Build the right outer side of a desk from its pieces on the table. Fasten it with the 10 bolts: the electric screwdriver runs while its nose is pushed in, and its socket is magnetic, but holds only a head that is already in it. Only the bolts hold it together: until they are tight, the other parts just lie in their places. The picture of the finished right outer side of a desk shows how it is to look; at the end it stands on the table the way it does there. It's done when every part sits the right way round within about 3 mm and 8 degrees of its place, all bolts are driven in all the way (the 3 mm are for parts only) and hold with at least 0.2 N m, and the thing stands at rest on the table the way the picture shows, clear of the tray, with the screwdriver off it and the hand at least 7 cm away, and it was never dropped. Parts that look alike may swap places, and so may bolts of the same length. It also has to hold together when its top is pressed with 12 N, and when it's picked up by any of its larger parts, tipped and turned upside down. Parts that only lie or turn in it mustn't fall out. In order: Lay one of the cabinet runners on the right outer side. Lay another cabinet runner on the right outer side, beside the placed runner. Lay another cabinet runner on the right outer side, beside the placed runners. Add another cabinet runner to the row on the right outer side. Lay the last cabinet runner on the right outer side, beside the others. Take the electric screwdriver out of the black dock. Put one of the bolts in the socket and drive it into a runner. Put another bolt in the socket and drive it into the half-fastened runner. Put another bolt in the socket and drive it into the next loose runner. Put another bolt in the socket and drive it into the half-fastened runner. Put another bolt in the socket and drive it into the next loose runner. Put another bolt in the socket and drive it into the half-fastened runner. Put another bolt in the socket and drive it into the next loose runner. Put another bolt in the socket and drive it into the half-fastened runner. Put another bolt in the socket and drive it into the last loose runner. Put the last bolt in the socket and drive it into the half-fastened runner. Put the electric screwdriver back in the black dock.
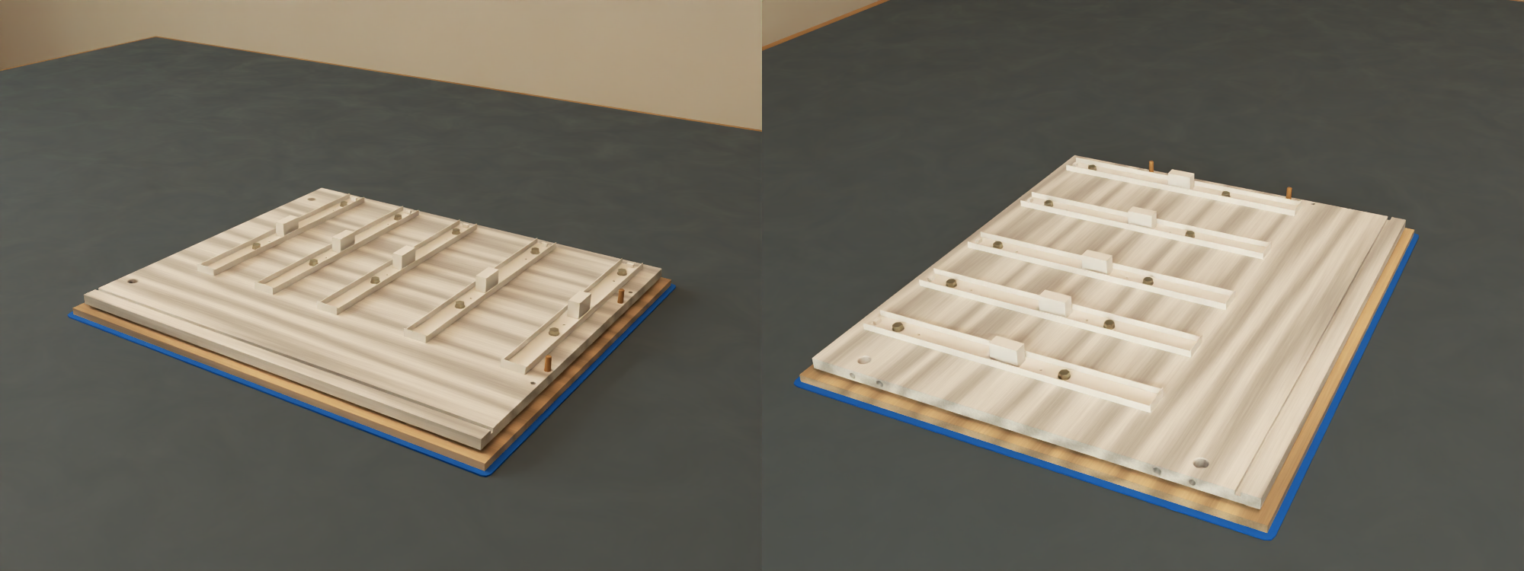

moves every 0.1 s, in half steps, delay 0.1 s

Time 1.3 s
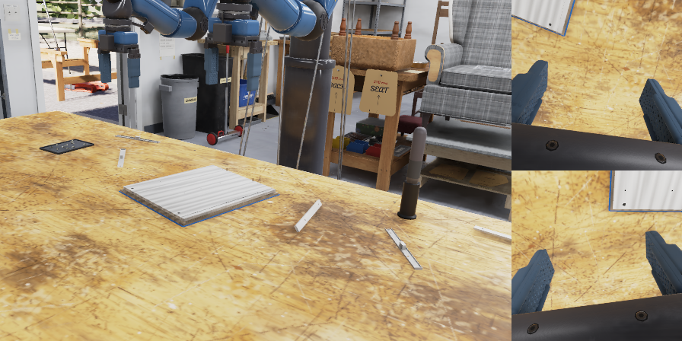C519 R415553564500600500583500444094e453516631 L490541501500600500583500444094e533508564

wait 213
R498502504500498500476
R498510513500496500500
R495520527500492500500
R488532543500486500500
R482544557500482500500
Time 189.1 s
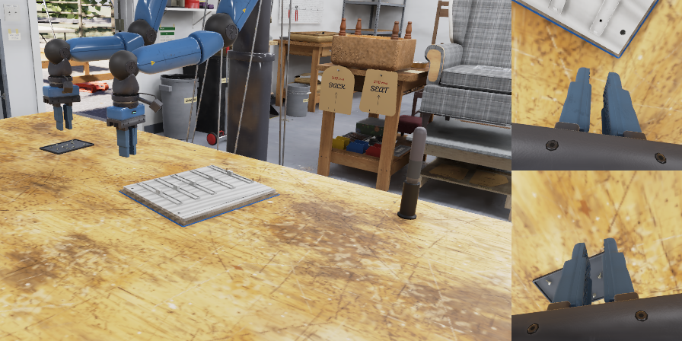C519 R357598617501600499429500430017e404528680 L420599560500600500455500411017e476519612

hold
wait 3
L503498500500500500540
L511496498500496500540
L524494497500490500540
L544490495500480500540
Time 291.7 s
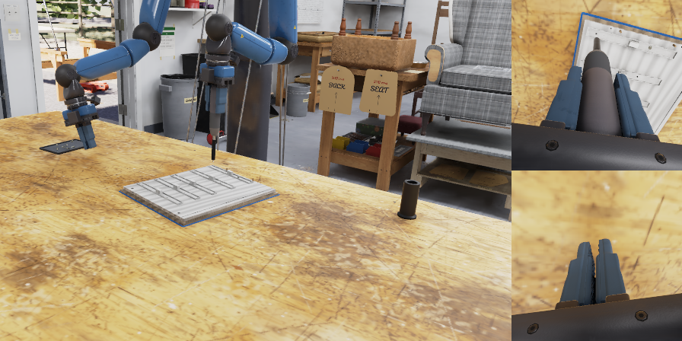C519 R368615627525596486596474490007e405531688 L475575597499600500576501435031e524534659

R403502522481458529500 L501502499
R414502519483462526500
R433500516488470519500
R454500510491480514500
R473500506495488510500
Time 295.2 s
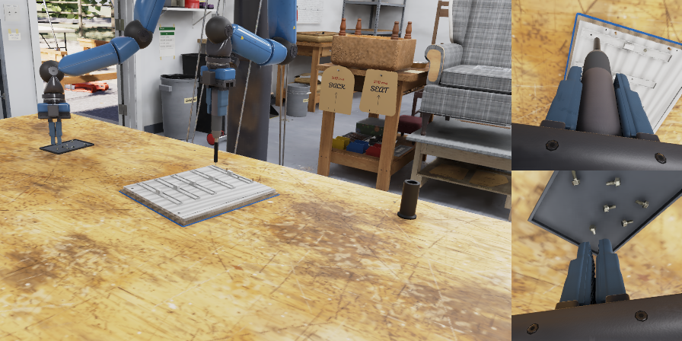C519 R343616633508597476595500530007e399529689 L476576596500600500576500435031e524534658

hold
hold
hold
hold
hold
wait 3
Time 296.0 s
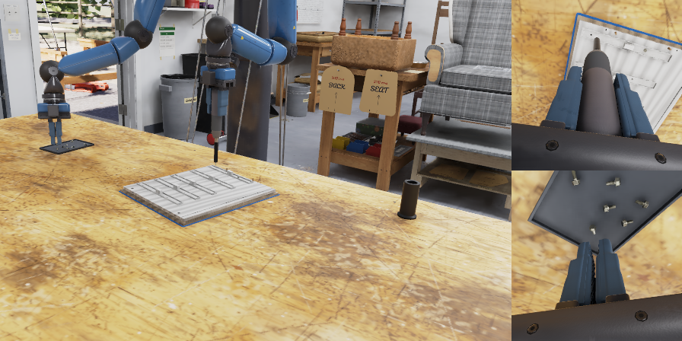C519 R343616633508597476595500530007e399529689 L476576596500600500576500435031e524534658

hold
hold
hold
hold
hold
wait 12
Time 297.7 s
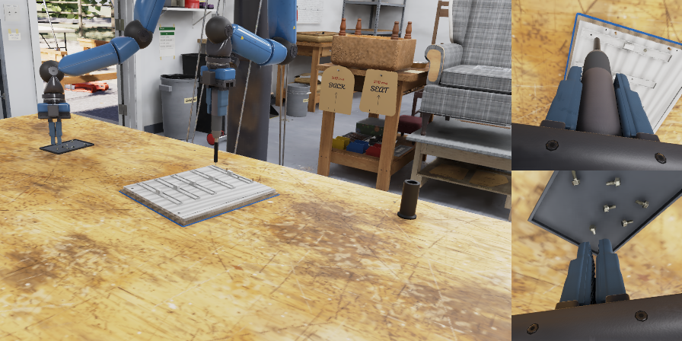C519 R343616633508597476595500530007e399529689 L476576596500600500576500435031e524534658

hold
hold
hold
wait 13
R500502500500498500500 L497500503
R500506500499494501500 L496502504
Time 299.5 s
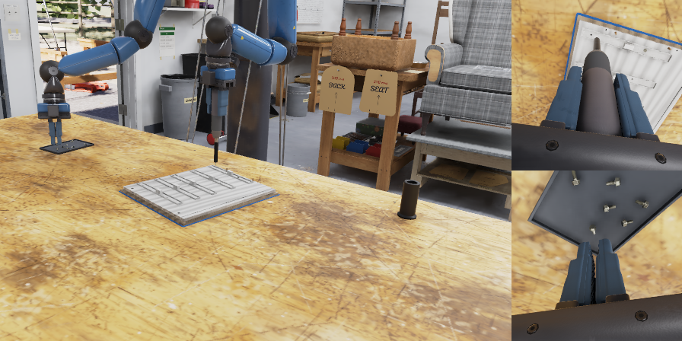C519 R343616633508597476595500530007e399529689 L476576596500600500576500435031e524534658

R500508500499494501500 L494504508
R503512500500494500500 L493506510
R503514500500492500500 L494508508
R500512500 L497510506
R500508500500496500500 L498508504
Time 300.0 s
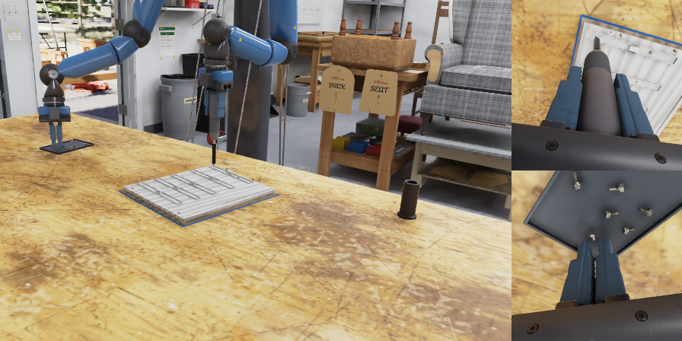C519 R343619633509597476593500536007e397528688 L474579598500600500576500435031e525533659

R500506500 L500506503
R500504500 L501504501
L501504501
R500502500
L501504501
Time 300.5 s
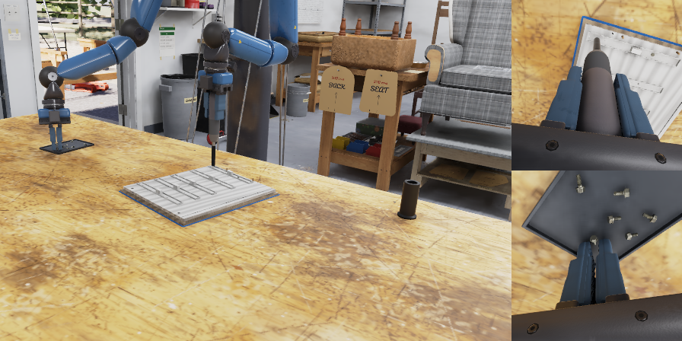C519 R343620633509597476593500538007e396528687 L474580599499600499576500435031e525533659

hold
R500502500500500500503
R500502500500500500503 L500504500
R500502500500500500492
hold
hold
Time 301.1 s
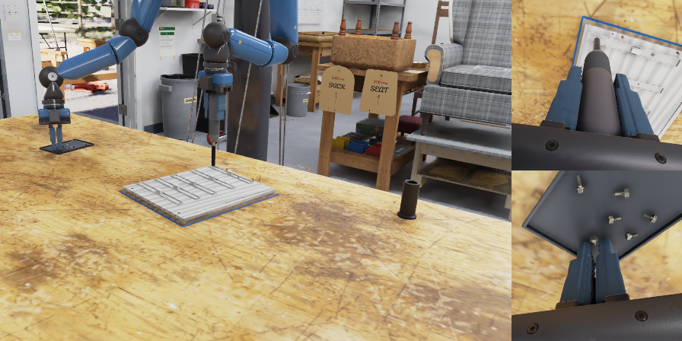C519 R343620633509597476593500538010e396528687 L474580599500600500576500435031e525533659

hold
hold
hold
hold
hold
hold
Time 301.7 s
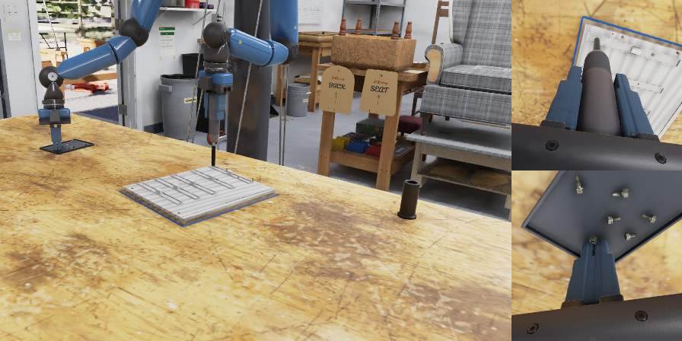C519 R343620633510597476593500538001e396528687 L474580599499600499576500435031e525533659

hold
hold
hold
hold
hold
hold
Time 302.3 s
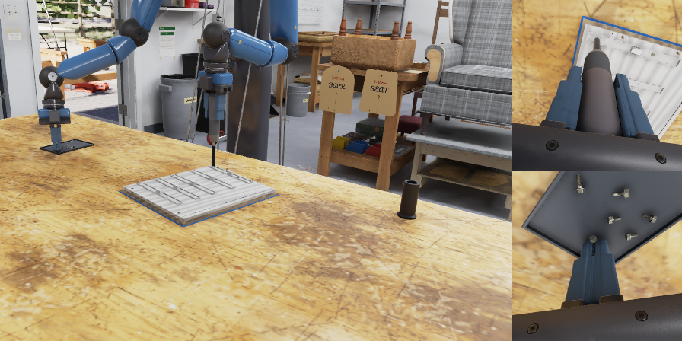C519 R343620633509597476593500538001e396528687 L474580599499600500576500435031e525533659

hold
hold
hold
hold
hold
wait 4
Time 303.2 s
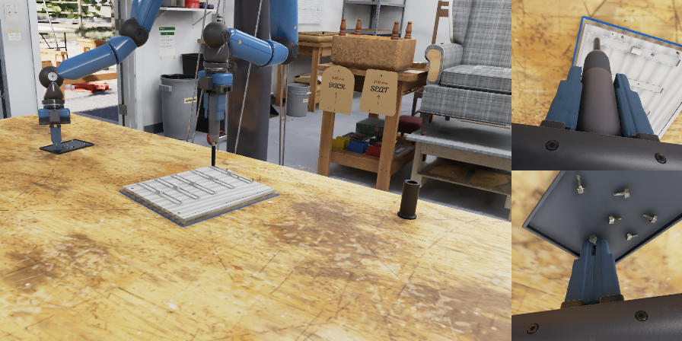C519 R343620633509597476593500538002e396528687 L474580599500600500576500435031e525533659

hold
hold
hold
hold
hold
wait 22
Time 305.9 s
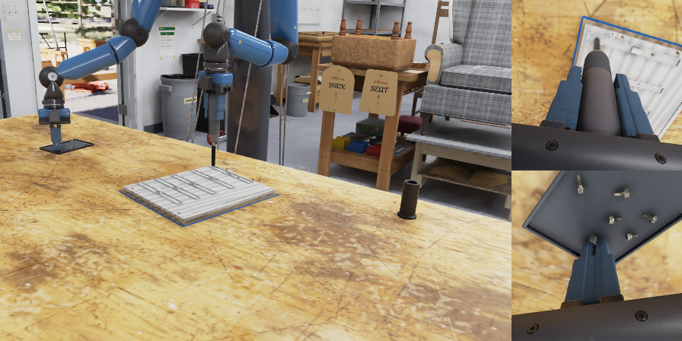C519 R343620633509597476593500538002e396528687 L474580599500600500576500435031e525533659

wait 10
R500500500 L500502500
R500496500 L500500500
R501490499499500501500 L501498499
R504484499499498501500
R511480498497492503500 L503502500
R519478494493486507500 L504502502
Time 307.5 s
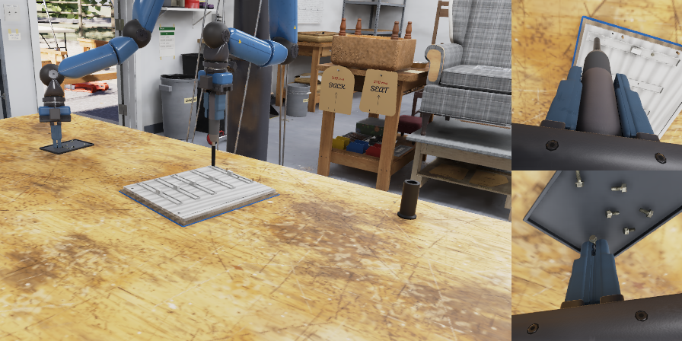C519 R344617633509596475592502540002e399529689 L474580598500600500576500435031e525533659

R529480490491480511500 L504502504
R536484486488472514500 L500502506
R545488483485466516500 L497502503
R549492482484462521500 L496498498
R552494482484462523500 L497496497
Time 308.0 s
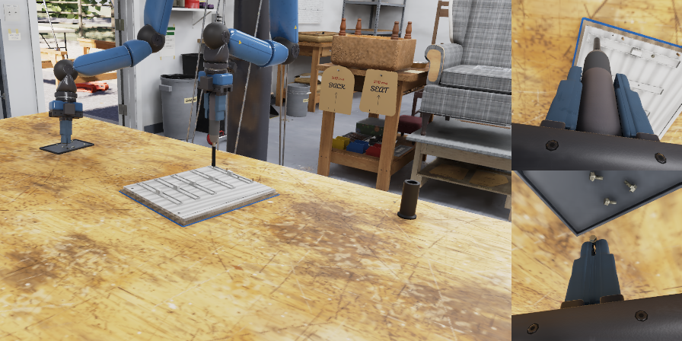C519 R355613629503594466575521563002e412533697 L474580599500600500576500435031e525533659

R549494482484462523500 L499496496
R549494482484462523500 L502498496
R550492481485462525500 L503498497
R550492481486464526500 L503500500
R550492481488464528500 L501502501
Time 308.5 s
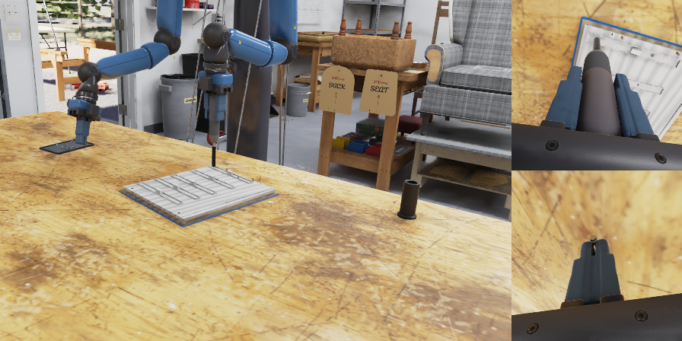C519 R368611623495588453540545580002e424535706 L474580598500600500576500435031e525533659

R552494482486464529500 L500504503
R552494482486464529500 L499504501
R552492482488466531500 L499508501
R552492482489466532500
R550492481489466532500 L500508500
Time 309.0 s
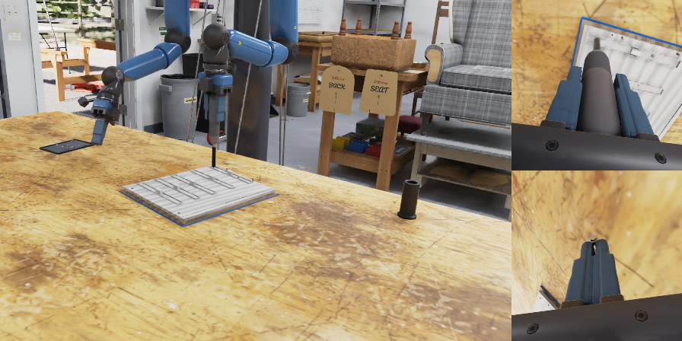C519 R383609618488580441496559580002e430534715 L474581599500600500576500435031e525533659

R550492481490468534500 L500508500
R552492482490470534500
R552490482490470534500
R550492484492470535500 L501508501
R547492481491472538500
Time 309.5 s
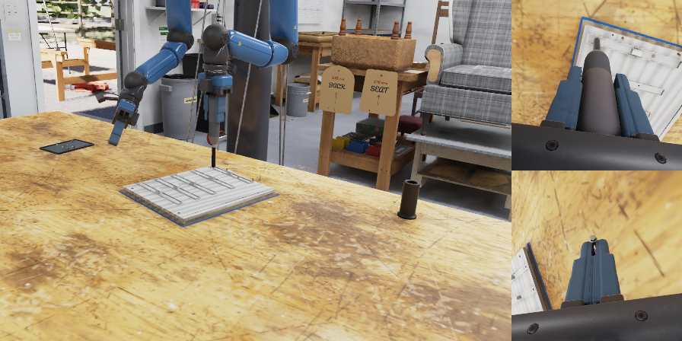C519 R397607613482569430453557568002e430533723 L474582599500600500576500435031e525533659

R545496475493472539500
R544500471494474538500 L500508500
R538504465494476538500
R531506463496476537500 L501508501
R527508461496478537500 L501508501
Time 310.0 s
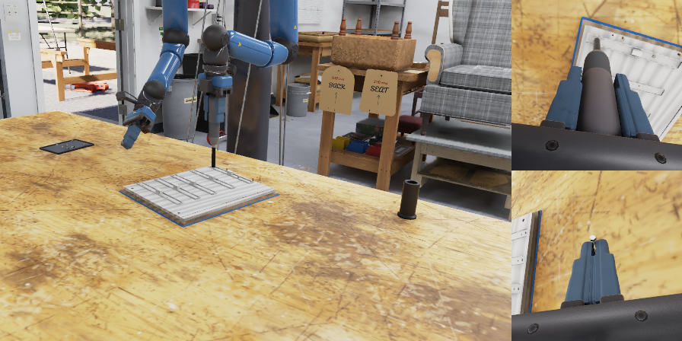C519 R408607604477558422421536550002e426534719 L474582599500600500576500435031e525533659

R523510460496480537500
R521510458496482537500
R521510458496482537500 L501508501
R522510456496482539500
R522508456497484538500 L500508500
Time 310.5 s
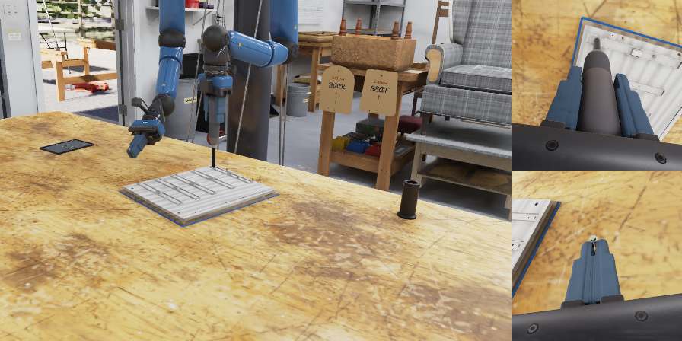C519 R414610592473545415406505533002e426535705 L474582599500600499576500435031e525533659

R519506458499486534500
R514504465499490525500
R509500475498494518500 L501508501
R506498483500496511500
R502498490
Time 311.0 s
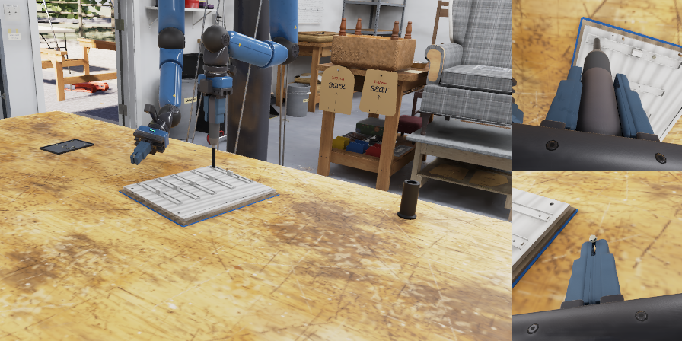C519 R418611584471538412405484525002e427534693 L474582599500600500576500435031e525533659

hold
R499500499
hold
hold
hold
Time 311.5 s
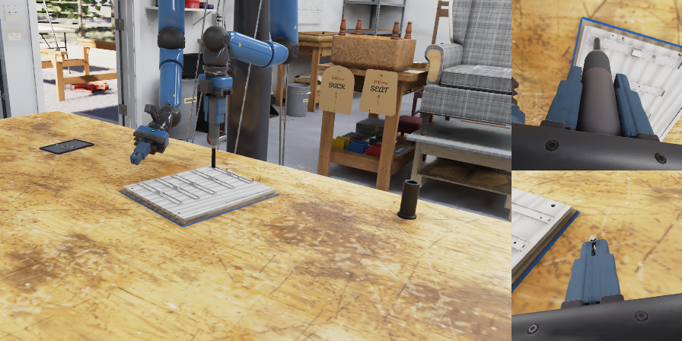C519 R418611583471538412404484525002e427534693 L474583599500600500576500435031e525533659

hold
hold
hold
hold
hold
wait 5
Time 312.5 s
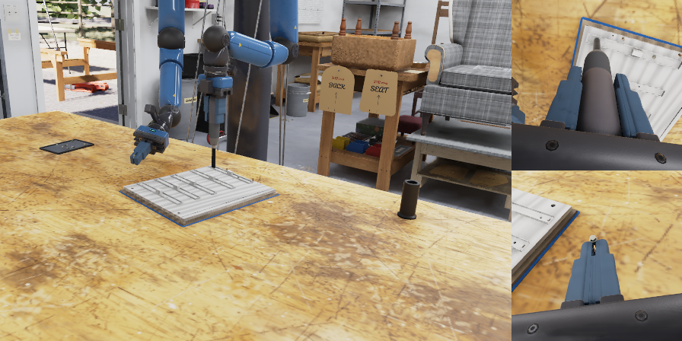C519 R418611583471538412405484525002e427534693 L474583599500600499576500435031e525533659

hold
hold
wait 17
L500504500
L501502501
L501500501
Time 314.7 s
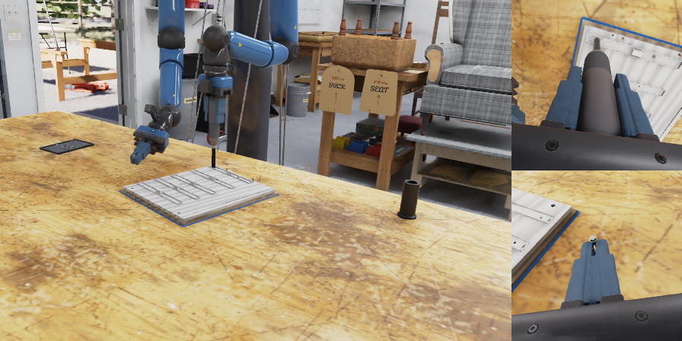C519 R418611583471538412405484525002e427534693 L474582599500600500576500435031e525533659

L501494501
L500486500
L496474498
L485466492500502506500
L471466486499504514500
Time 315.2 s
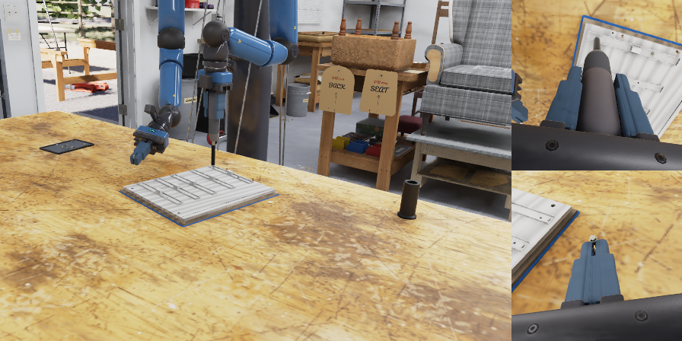C519 R418611583471538412405484525002e427534693 L472577598498600500576501435031e524534658

L453470473499508520500
L434474461498510527500
L420476454496512534500
L414478451494514538500
L418482453496512537500
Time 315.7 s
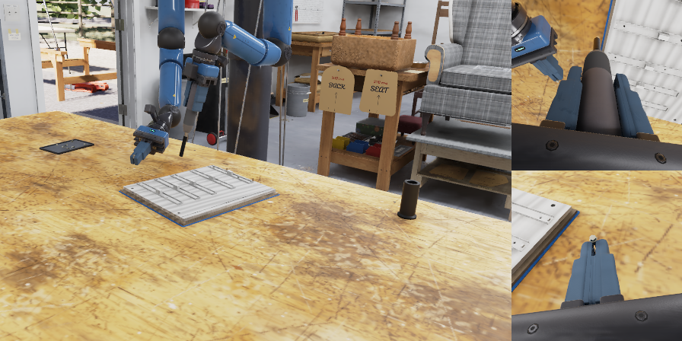C519 R418611583471538412405484525002e427534693 L453571587470596499566520427031e517535650

L428490460496510531500
L443498471495508524500
L461504482495504515500
L475508491497502508500
L487506498
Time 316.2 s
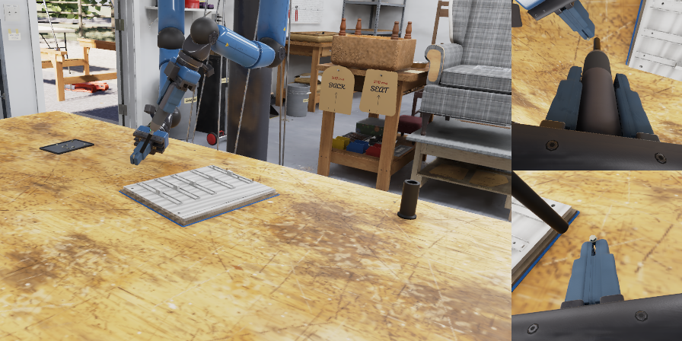C519 R418611583471538412404484525002e427534693 L439571580453588499556529423031e513535644

L496504501
hold
hold
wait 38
L499496501
L494496508
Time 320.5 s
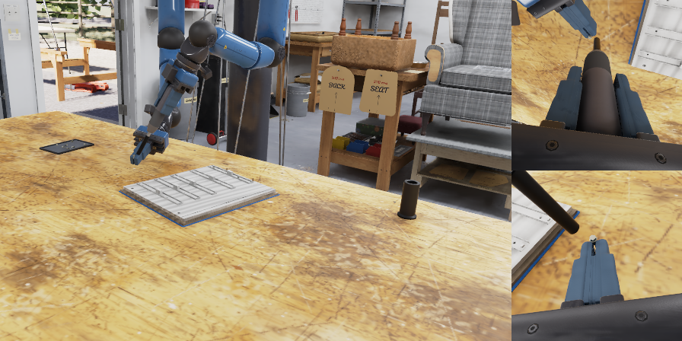C519 R418611583471538412404484525002e427534693 L438572580453588499556529423031e513535644

L491496511
L491496514
L493498510
L496502504
R500500500 L497506500
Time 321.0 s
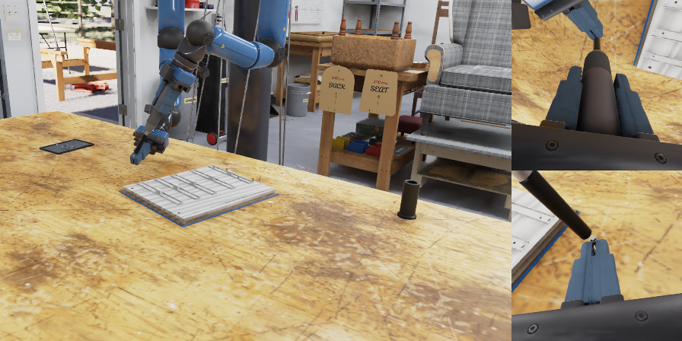C519 R418611583471538412404484525002e427534693 L436572583453588499556529423031e513535645

L499508499
L499506499
L500504500
L499502501
L494500503
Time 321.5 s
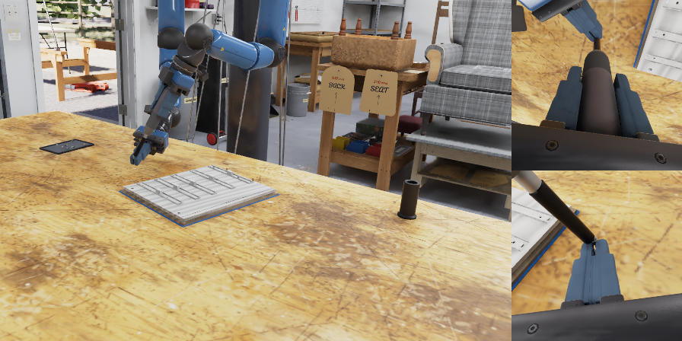C519 R417611583471539413405484525002e427534692 L436574583452588499556529423031e513535645

R501496501 L491498503
L489496502500500497500
L483492505497500491500
L473488509495498480500
L464486511494496473500
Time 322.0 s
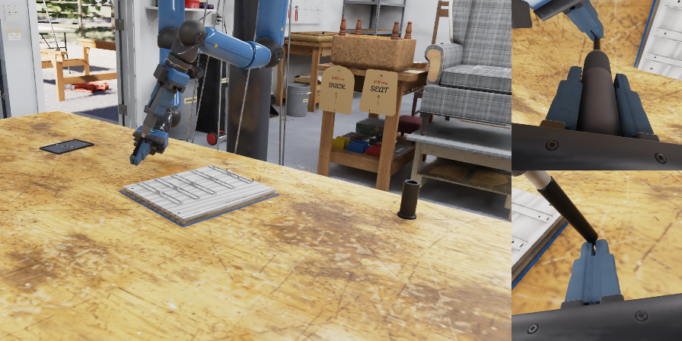C519 R417611583470539413405484526002e427534693 L432572584461592497559522423031e510534642

L460488513493496471500
L466490510498480477500
L476494506508452488500
L487496504513434499500
L497498503514430506500
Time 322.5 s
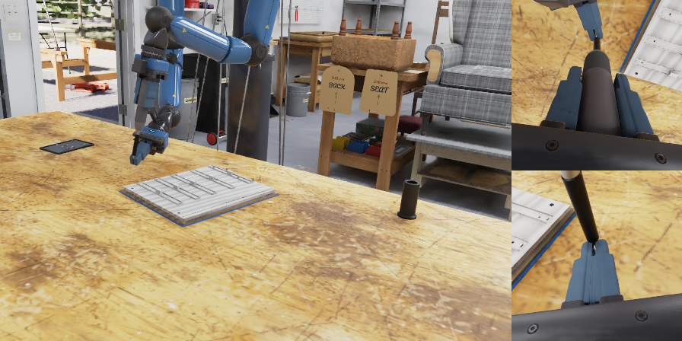C519 R417611583470539413405484525001e427534693 L424570586482598491584511447031e499533636

L501498501514430509500
L501498501512430510500
L500498500514430509500
L497498500514430509500
L496498501514434509500
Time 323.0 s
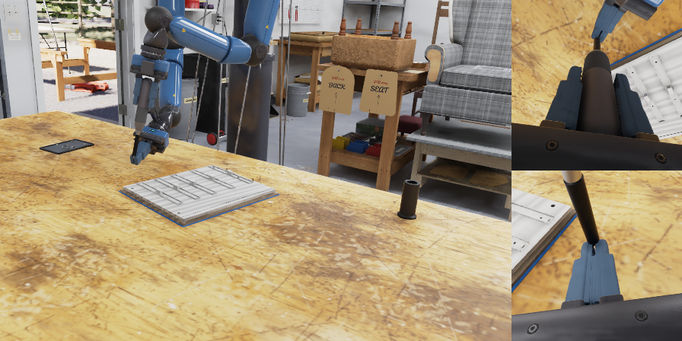C519 R418611583471538412405484525002e427534693 L425571586482598490597519513031e499533636

L494496500511442509500
L496496501507458507500
L496496501
L496496501500496506500
hold
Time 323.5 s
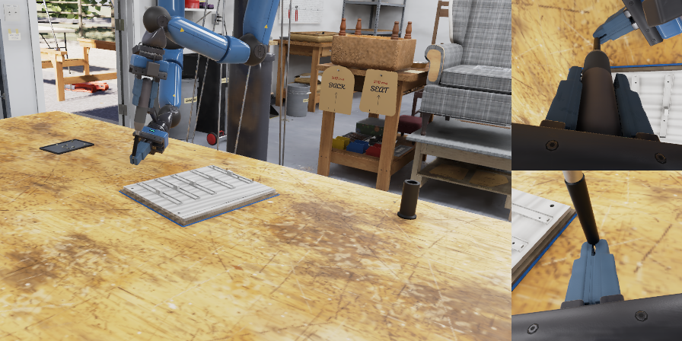C519 R417611583470538413405484526002e427534693 L424571586483598490587520544031e498533636

hold
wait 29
R503500500500498500514 L497496500
R503500500500498500512 L500498500
L504498499
hold
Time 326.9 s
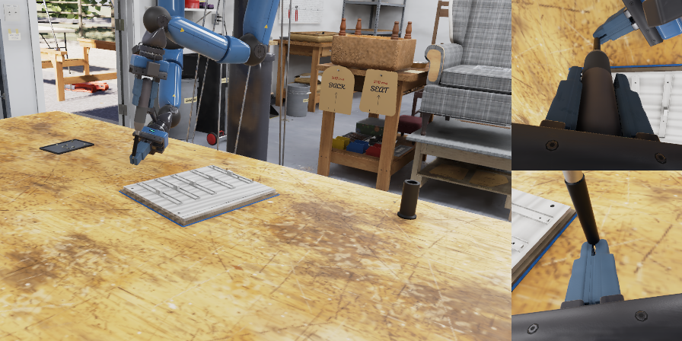C519 R417611583471538412404484525002e427534693 L424571586482598490587520544031e499533636

R501500501 L501496499500502503500
R500504503 L503494500
R498506504500500500495 L503488503
R494500511503502494500 L504484502
R493492522508504488500 L508482500500502500500
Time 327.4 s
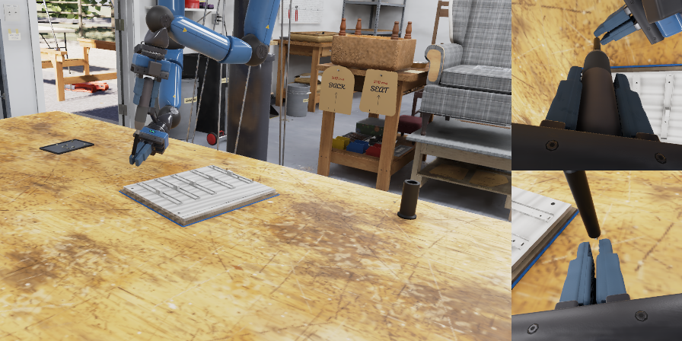C519 R417611584471539412404485525007e427534694 L425569586480598490587522544031e500533636

R493486531511506482500 L514482501500504497500
R493482534511506482500 L518486499500506497500
R493480534511504482500 L519490496499508499500
R493480534512506481500 L520492495499508499500
R487484533511508479500 L523494492499508496500
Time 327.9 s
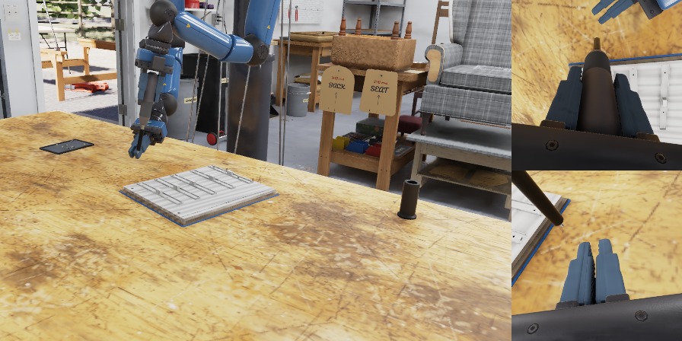C519 R415607592474552418404498529007e425535710 L429566585481598491590521539031e501533636

R480488535512508478500 L529498490499510496500
R479488536515508478500 L530498491500512497500
R475492537516510477500 L534498490499514496500
R459502544519514471500 L549504485499520493500
R442508546524516467500 L562510481499524493500
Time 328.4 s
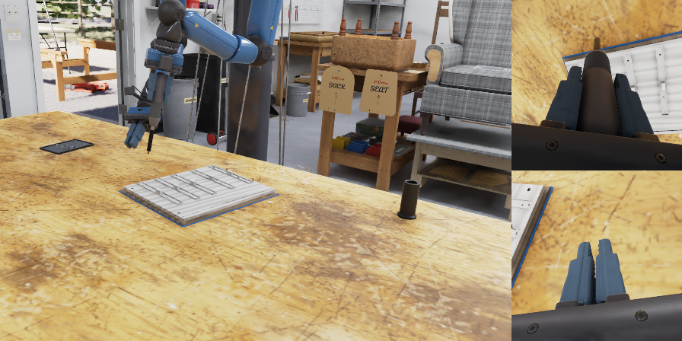C519 R409604603481567429409515539007e427534719 L438566582485598492595517528031e504534637

R430514548525518466500 L569510477499528493500
R423516549528522466500 L572508474499530490500
R419518551531524466500 L572510474500530489500
R417518552534526466500 L572510474500530492500
R416518553535528467500 L573510476500530492500
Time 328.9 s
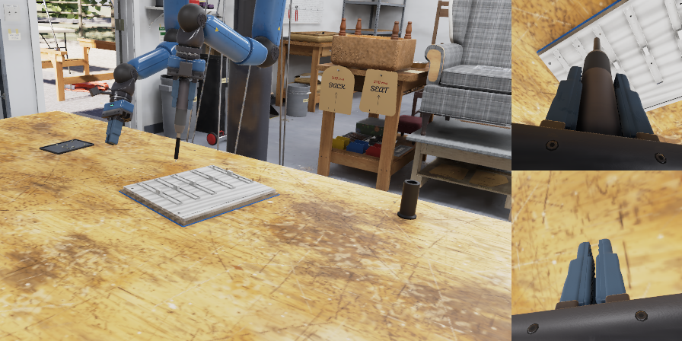C519 R389608617495587451427531561007e428535711 L457569575491599496600509500031e509534639

R416518556535528470500 L573510476500530492500
R416518556538528473500 L572510477502530490500
R417518555539530475500 L569510477503530492500
R416516556540530479500 L559510478502526493500
R417514555542528480500 L546512482500520494500
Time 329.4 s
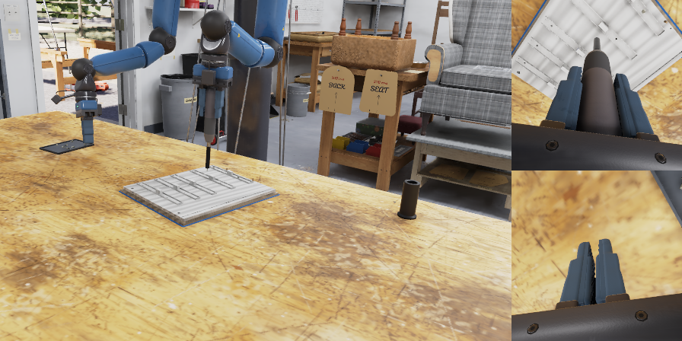C519 R366613632513597480455523586007e412533695 L477573568497600499596503472031e511534639

R425512548539526483500 L534512487502514496500
R436508540532522487500 L524508491500510497500
R455506531523516492500 L513504496
R472502520516510496500 L506502500500502500500
R487500509
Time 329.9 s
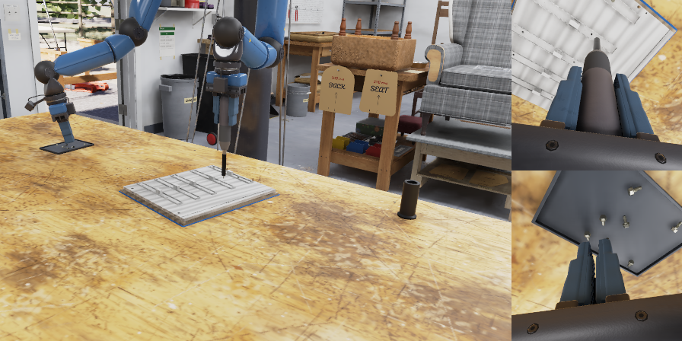C519 R349616643525597504475502597007e393525684 L484576565500600500593500462031e511534639

R496498504503502500500
hold
R500500500 L499498501
hold
hold
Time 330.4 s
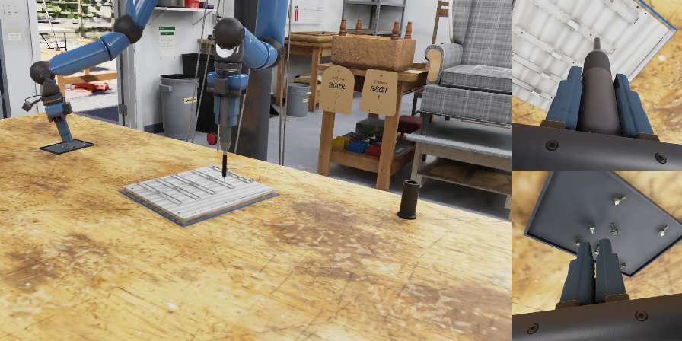C519 R348616644525597506477500597007e392525683 L484576565499600500592501462031e511534638

hold
hold
hold
hold
hold
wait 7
